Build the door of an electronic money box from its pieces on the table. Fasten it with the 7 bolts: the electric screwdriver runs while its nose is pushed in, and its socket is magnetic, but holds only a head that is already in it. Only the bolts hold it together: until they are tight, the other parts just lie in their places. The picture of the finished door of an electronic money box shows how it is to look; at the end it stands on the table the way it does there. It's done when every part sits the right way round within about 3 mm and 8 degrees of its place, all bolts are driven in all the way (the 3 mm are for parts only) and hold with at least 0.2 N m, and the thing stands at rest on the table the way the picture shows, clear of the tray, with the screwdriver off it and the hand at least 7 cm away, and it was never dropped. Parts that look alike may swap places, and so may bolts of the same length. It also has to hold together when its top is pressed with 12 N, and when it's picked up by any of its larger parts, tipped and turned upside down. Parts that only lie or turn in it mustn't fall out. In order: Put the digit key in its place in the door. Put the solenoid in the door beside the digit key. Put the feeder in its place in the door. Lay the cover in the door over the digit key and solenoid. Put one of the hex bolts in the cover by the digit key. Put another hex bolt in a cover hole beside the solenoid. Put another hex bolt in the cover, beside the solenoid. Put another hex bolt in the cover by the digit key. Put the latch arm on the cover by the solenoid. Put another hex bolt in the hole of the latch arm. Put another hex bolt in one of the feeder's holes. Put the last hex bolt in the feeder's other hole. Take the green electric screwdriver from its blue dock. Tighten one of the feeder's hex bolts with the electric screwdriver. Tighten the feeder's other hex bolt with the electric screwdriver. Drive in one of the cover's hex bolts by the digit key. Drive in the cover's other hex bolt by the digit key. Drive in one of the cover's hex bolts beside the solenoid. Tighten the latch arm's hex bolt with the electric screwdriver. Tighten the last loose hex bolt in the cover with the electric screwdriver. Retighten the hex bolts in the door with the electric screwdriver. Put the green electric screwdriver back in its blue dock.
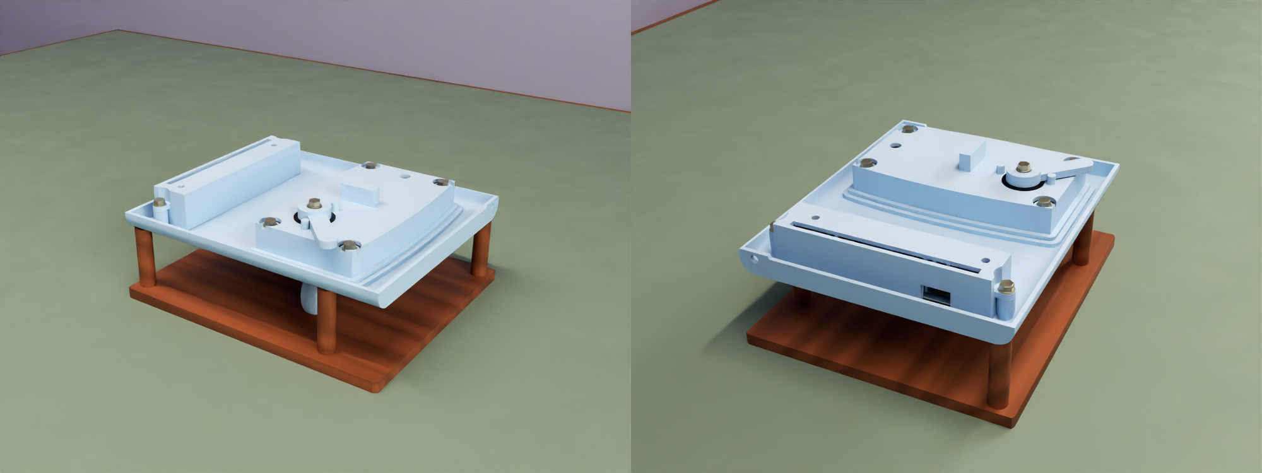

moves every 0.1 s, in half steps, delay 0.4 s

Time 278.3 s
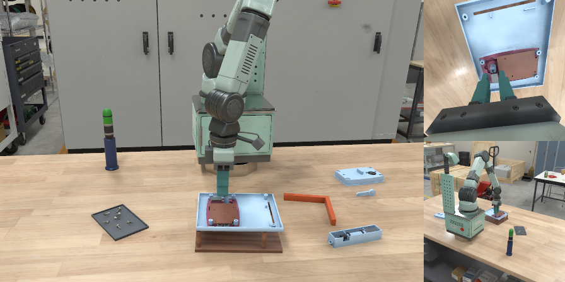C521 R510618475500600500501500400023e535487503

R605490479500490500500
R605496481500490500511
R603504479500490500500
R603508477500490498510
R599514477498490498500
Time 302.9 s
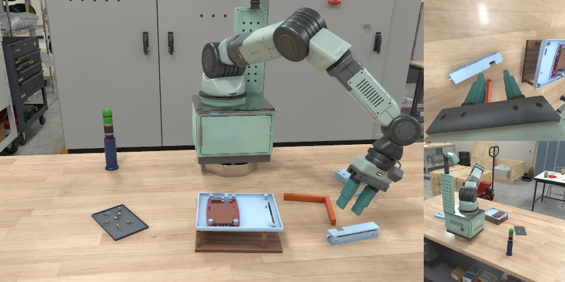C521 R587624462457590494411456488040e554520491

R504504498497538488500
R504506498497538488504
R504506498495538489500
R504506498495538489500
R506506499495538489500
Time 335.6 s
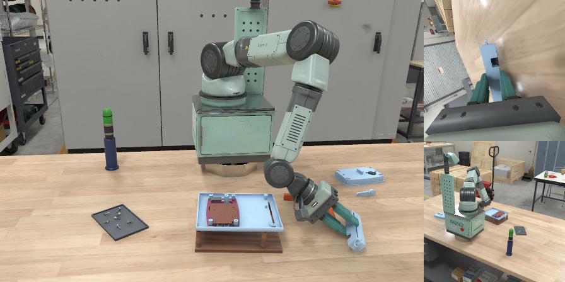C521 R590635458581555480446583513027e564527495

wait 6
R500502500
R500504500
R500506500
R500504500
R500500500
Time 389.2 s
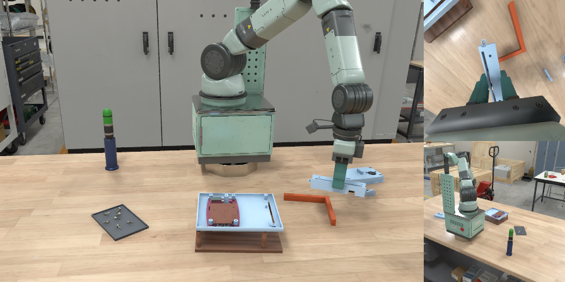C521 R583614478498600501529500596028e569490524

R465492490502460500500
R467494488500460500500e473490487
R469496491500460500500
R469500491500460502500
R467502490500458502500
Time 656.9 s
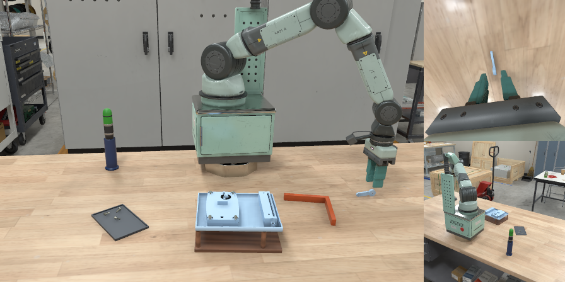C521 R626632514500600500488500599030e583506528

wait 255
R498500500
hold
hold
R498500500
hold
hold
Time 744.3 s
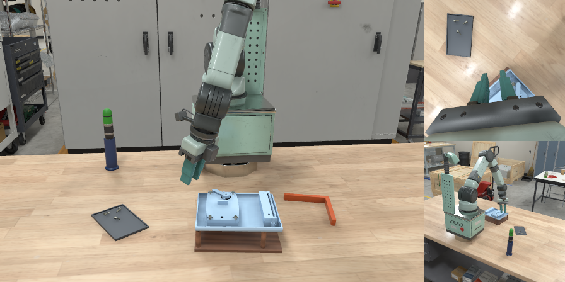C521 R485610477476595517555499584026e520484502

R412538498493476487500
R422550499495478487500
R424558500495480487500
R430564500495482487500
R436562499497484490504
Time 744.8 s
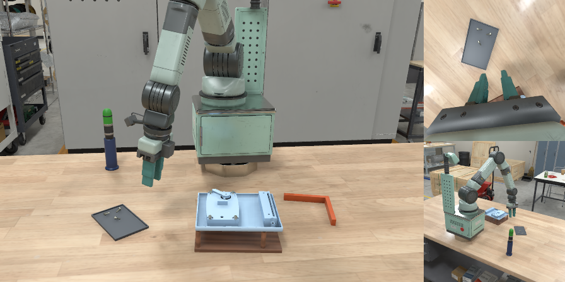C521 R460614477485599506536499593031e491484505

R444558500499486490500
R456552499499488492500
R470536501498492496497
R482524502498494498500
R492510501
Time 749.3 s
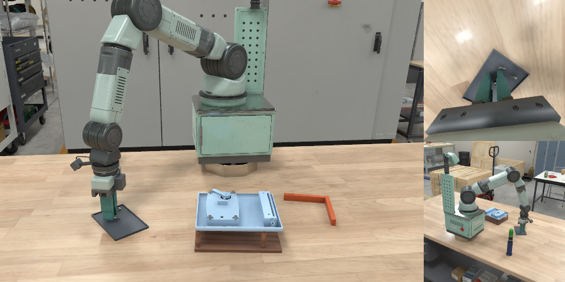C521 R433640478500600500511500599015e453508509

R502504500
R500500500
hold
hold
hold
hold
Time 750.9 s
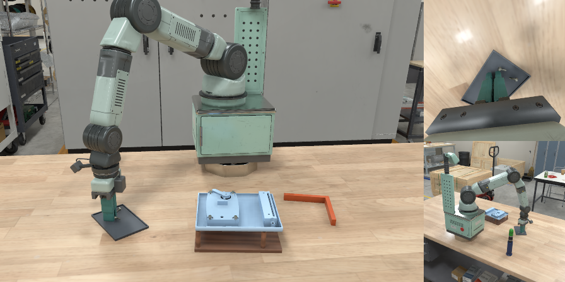C521 R433641478500600500511500599007e453510508

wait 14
R500498500
R500492500
R504482498
R510470497500502504500
R521456494501504510500
R533444494502508516500
R547434493504510523500
R557432490505514527500
R566432489507516529500
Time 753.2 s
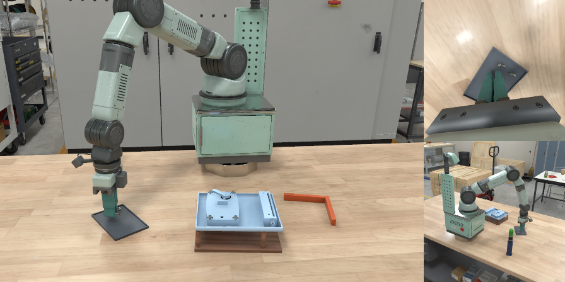C521 R435637478498600500512500599007e455506509

R572436490508518533500
R573442494510518535500
R574448490512518536500
R574456488512518534500
R575462492514518534500
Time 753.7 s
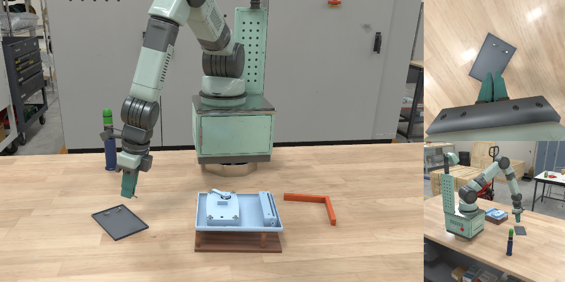C521 R448620475477597505523500597007e484492500

R577468494514518534500
R577478494516518534500e623550501
R579486491516518534500
R584494489519518532500
R581496491519518530500
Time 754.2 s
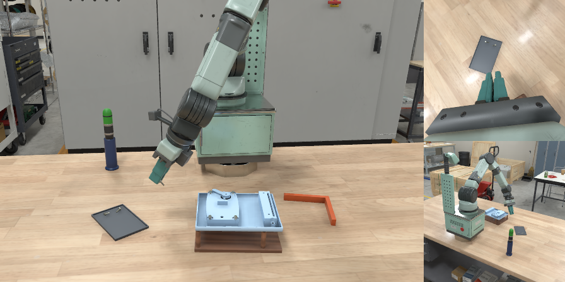C521 R467608473451585521539500592007e526492496

R583500493519518530500
R583500493521518530500
R581504493521518528500
R579506493521518528500
R578510490523518527500
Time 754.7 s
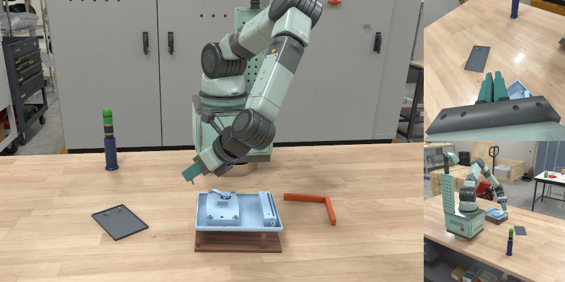C521 R488605471435564541553499585007e551506496

R574510488523516525500
R562510489520514520500
R549508493514512516500
R533504496511508509500
R518502498508504505500
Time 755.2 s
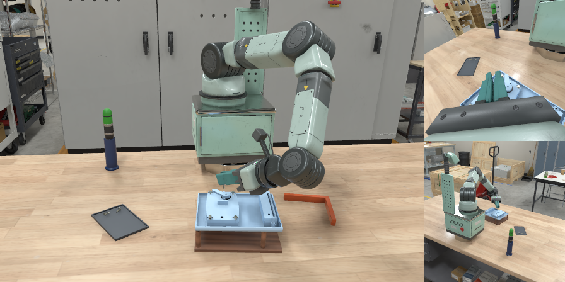C521 R509606469430537562566500575007e561528493

hold
hold
R498500500500502500500
hold
R500500500
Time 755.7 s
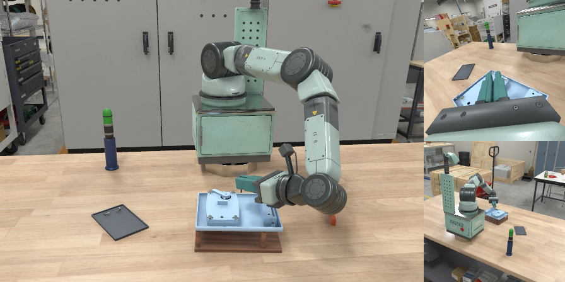C521 R519607467432522569571499570007e560543490

hold
hold
hold
hold
hold
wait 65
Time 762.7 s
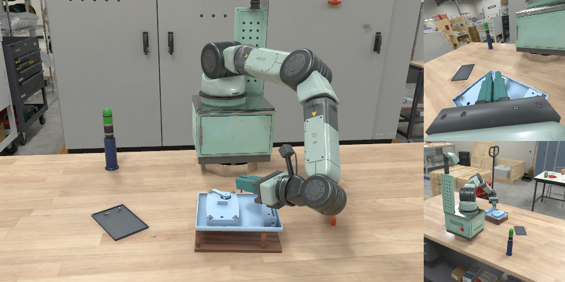C521 R519607467432522570572499570007e560544490

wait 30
R498500502
R493502507
R484506514e509496507
R475510525
R466514537
R466518537
R472520531500498500500
R482514518
R491508507
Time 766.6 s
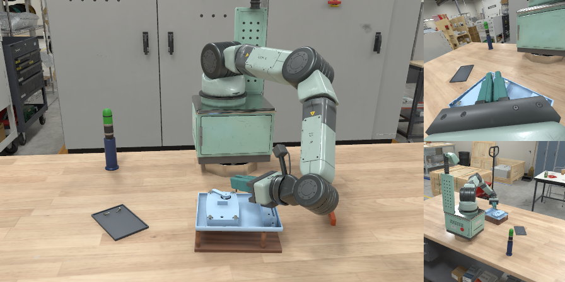C521 R515609471432522570572499570007e561543491

hold
hold
hold
hold
hold
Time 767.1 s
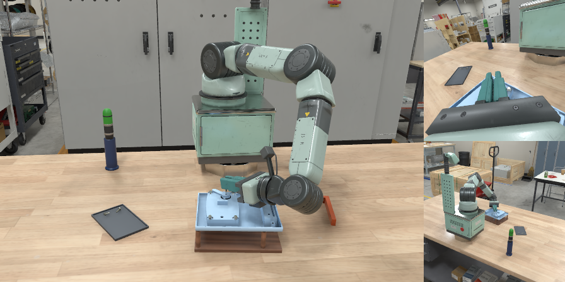C521 R510612477432522570571499570007e562541492

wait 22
R500504500
R500508500
R500510500
R500508500
R500510500
R500510500
hold
R500502500
hold
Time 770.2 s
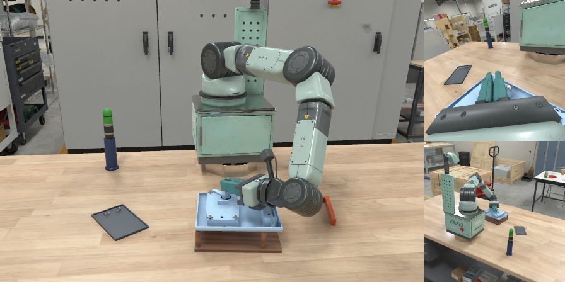C521 R510614477432522569571499570007e562543491

hold
hold
hold
hold
hold
hold
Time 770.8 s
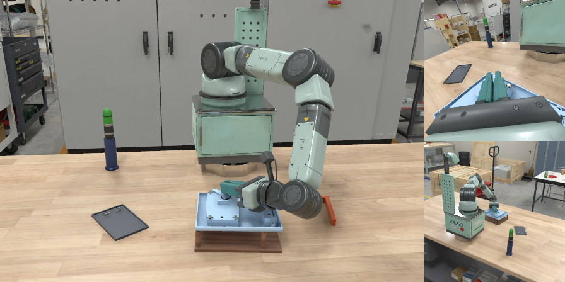C521 R510615477432522569571499570007e562544491

hold
hold
hold
hold
hold
hold
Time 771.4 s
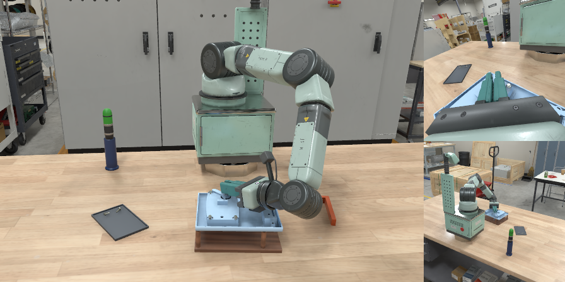C521 R510615477432522569571499570007e562544491

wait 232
R500500500500500500506
hold
hold
hold
hold
hold
R500498500
R500494500
R498488500498502500500
R494484503498504498500
R485480506496508496500
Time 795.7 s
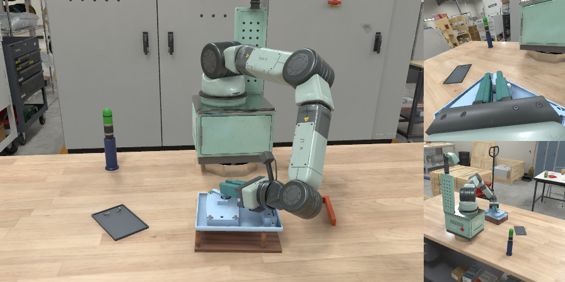C521 R510615477432522569571499570013e562544491

R477478508493514493500
R465478506489520493500
R455484509487526491500
R448490512485530488500
R444492512483530488500
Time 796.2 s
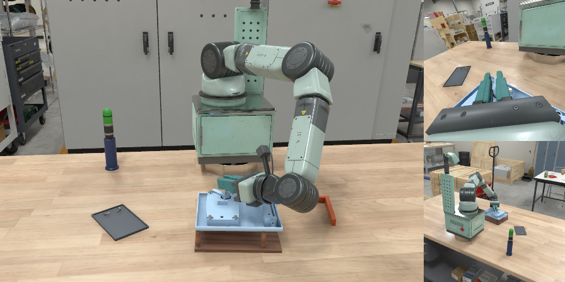C521 R508612477435525572574499567013e561540491

R443492510481530490500e444464482
R441492510481532490500
R441494510479532492500
R438498511479532492500
R441502510479532494500
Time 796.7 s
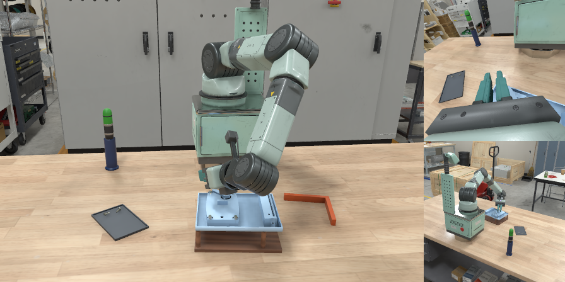C521 R496608480456540581588499548013e549529486

R441504510480532496500
R441506510480532498504
R439510509478530498500
R439514507478530498509e434488497
R441518502478530500500
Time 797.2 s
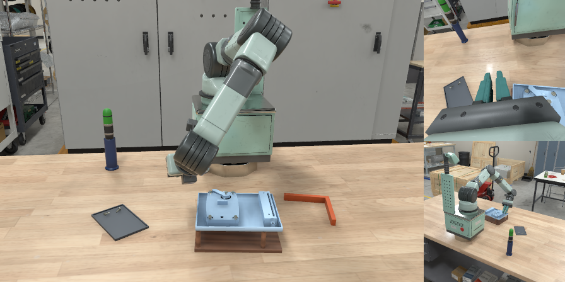C521 R479608483486559580598500518013e528520482

R440522499478532502505
R441524502477532504500
R439530503477532504503
R439534503479530504500
R437540501479530506500
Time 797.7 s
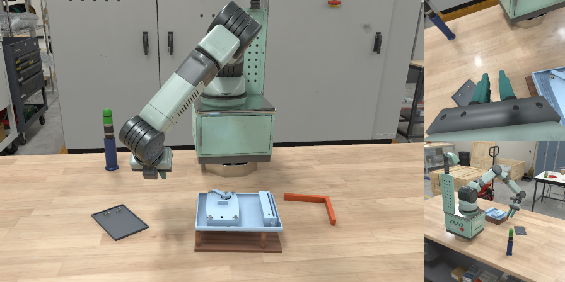C521 R464611484505572570600500493028e514517481

R439548501479530508500e439522503
R437554501481530508500
R439558501481530510500
R446554500483528510504
R454546501485524508500
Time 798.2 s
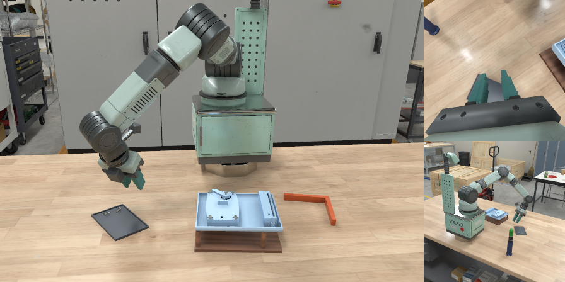C521 R448620485519584551594500465031e496518482

R464534502489518507500
R477524504493512505500
R490512501496506504500
hold
R500500502
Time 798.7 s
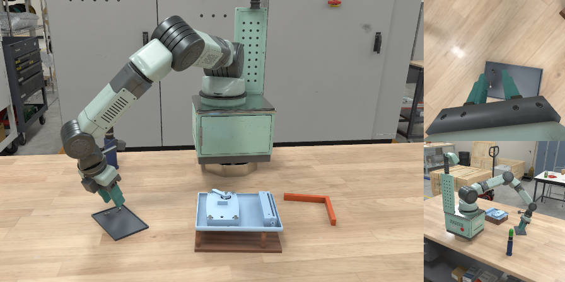C521 R434633485523591533583500444035e481525484

R500500502500500500503
R500500500500500500503
R500500500500500500503
R500500500500500500494
hold
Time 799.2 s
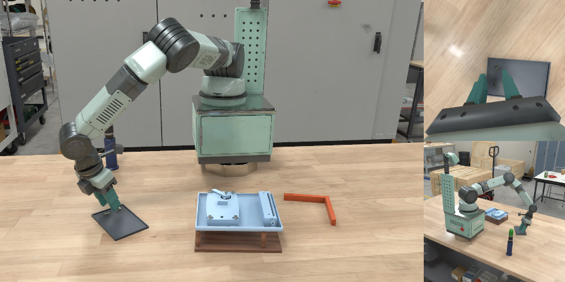C521 R432635486522593530580500440035e478527485

hold
hold
hold
hold
hold
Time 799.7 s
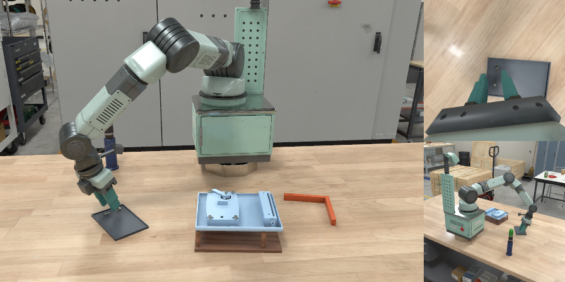C521 R432635486522593530580500440032e478527485

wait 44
R500500500500500500495
R500502500500498500500
R498504500500498500493
R498508502500498500500
R498510504500498500493
R498510502
R498510502500498500493
R498510502
R498510502
R498508500
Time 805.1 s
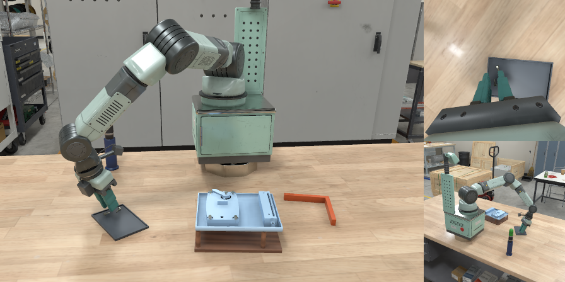C521 R432637486522593530581500442018e477528485

R498506500
R500504500
R500504502500500500503
R500504500
R498504500
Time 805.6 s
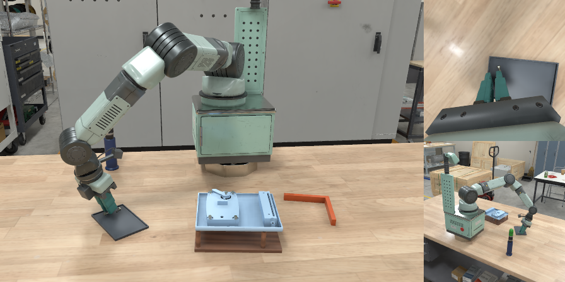C521 R431639487522593531582500442011e476529485

R498500500500500500496
hold
hold
R500500502
hold
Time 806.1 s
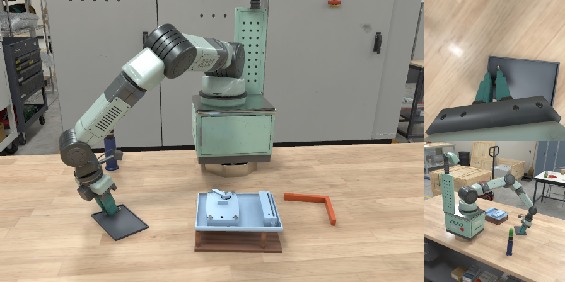C521 R431640486522593531582500442013e476530485

hold
R500500500500500500497
hold
R500500500500500500497
hold
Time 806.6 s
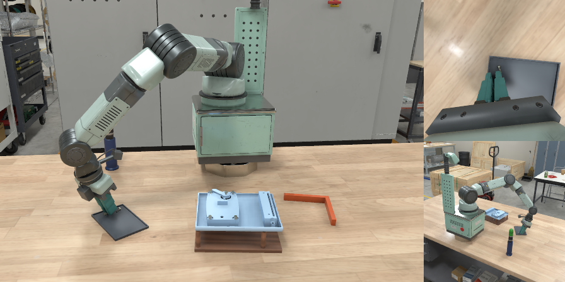C521 R431640487522593531582500442009e476530485

hold
hold
hold
hold
hold
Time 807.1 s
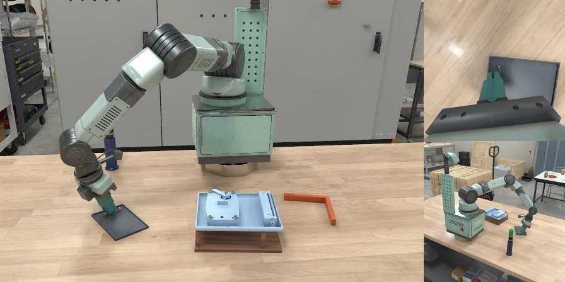C521 R431640487522593531582500442003e476530485

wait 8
R500496500
R500490500
R500482500500496500500
R498478500500490500500
R498478498500484500500
R498482500500478500500
R498488500500472500500
R496494500500466500500
R498500500500462500500
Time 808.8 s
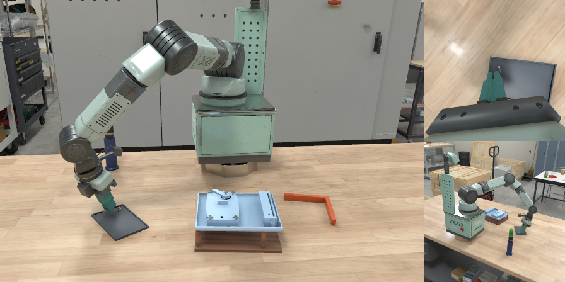C521 R431637487521593531583500445003e477527485

R498502500500460500500
R498502498500460500500
R498502498500460500500
R498502498500460500500
R498502496500460500500e523496494
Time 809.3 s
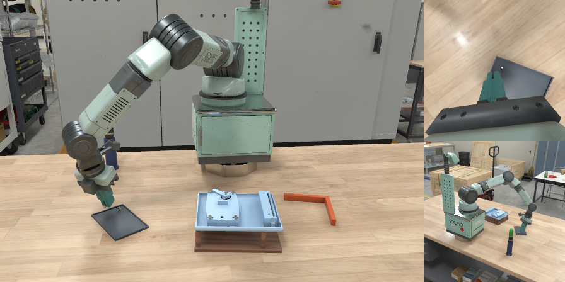C521 R431634487512593535595500468003e480524485

R498502496500460500500
R498502496500462502500
R498502496500462500500
R498504496500460500500
R498504496500460500500
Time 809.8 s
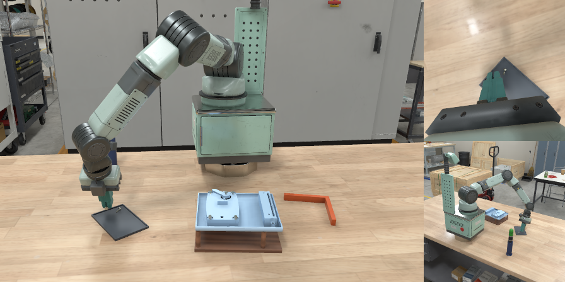C521 R430635486499593537600499504003e485522484

R498502496500460500500
R498502496500460500500
R499504494500460500500
R499504494500460500500
R499502494500462500500
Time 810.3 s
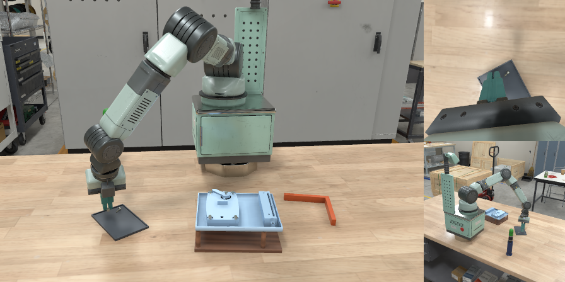C521 R430636485486593535592500538003e489520483

R498504496500466500500
R498508498500472500500
R500510498500480500500
R500510498498488500500
R500512498500494500500
